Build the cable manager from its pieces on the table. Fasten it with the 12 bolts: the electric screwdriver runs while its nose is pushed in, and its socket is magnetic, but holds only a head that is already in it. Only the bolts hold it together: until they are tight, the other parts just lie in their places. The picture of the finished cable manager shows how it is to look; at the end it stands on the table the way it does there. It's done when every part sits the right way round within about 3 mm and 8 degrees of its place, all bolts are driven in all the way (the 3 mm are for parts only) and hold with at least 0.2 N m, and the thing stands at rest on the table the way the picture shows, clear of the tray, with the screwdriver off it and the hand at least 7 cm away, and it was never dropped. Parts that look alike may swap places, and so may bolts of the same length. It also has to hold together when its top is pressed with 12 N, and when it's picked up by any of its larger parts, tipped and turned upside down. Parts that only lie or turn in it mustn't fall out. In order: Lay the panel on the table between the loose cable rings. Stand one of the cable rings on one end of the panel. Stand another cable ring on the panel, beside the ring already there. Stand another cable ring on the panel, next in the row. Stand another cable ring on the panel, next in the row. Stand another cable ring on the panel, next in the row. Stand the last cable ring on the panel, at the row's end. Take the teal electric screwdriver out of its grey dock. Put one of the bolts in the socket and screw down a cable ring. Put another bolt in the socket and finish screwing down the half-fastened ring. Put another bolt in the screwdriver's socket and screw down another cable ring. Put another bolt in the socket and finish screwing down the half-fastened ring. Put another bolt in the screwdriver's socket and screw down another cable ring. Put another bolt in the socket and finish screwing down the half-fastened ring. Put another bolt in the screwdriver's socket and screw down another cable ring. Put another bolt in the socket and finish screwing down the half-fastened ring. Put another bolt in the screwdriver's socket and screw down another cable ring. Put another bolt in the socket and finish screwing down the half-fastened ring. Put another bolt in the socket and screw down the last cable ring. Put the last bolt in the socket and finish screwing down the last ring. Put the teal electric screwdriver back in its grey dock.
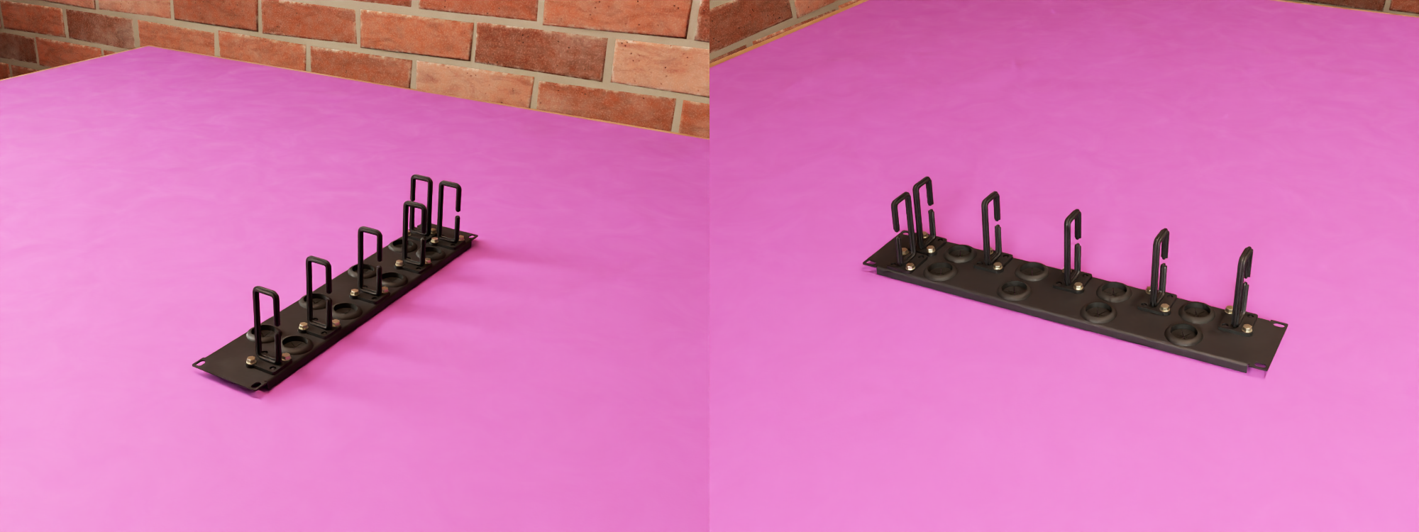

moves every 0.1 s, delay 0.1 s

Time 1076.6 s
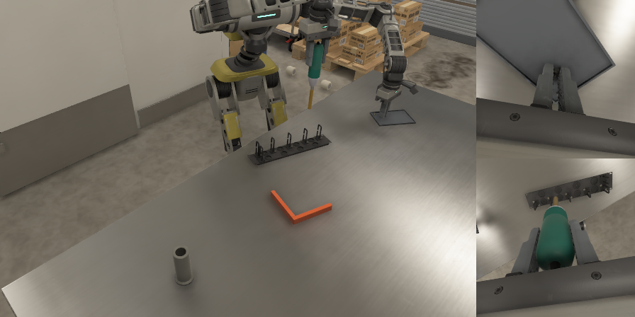C538 R562622520501600500409501459036e495588538 L648705577499600500427499431008e649628646

L495500506
L495501506
hold
hold
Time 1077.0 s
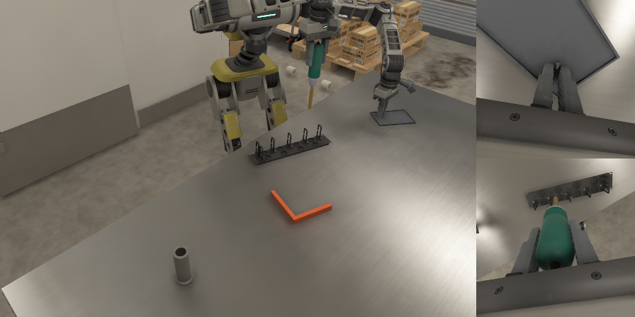C538 R562622520501600500409501459036e495588538 L646705579499600500427499431008e649628648

hold
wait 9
L501500500
L501501499500500500503
L501501499500500500503
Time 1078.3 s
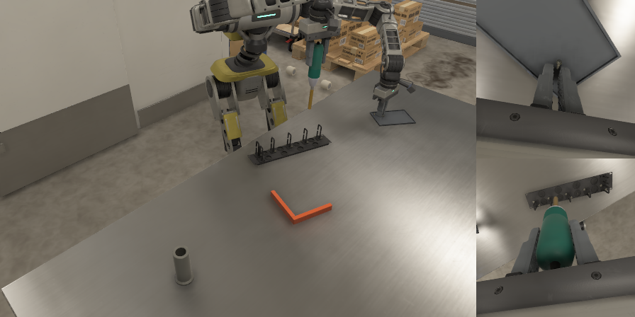C538 R562622520501600500409501459036e495588538 L646705579499600500427499431009e649628648

L501501499500500500497
hold
L501501498
hold
